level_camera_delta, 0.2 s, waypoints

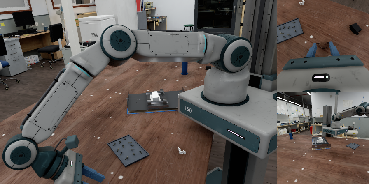R -141 457 424, 69 71 15, 21 0 -98, 44. Base. Camera 497, -3 40 92, 100 7 0

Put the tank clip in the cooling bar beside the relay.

R502511499500500500500
